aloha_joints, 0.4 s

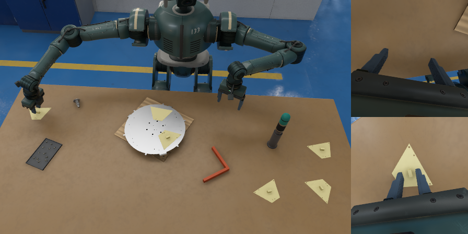R joints 84 80 -102 55 -96 72 82, 364 -726 38, -6 -26 -96, -97 23 0, 28. L joints 95 65 -91 130 -86 92 39, 345 241 141, 1 0 -100, -43 -90 0, 91. Torso joints 310. Base. Camera 1229 51 1173, -60 -4 -80, -7 100 0
[1.659, 1.142, -1.580, 2.267, -1.501, 1.600, 0.685, 0.83, 1.474, 1.390, -1.787, 0.965, -1.676, 1.264, 1.439, 0.25, 0.310, 0.000, 0.000, 0.000]

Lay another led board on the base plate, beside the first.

[1.659, 1.142, -1.580, 2.267, -1.501, 1.600, 0.685, 0.83, 1.423, 1.368, -1.798, 0.937, -1.645, 1.210, 1.440, 0.25, 0.310, 0.000, 0.000, 0.000]
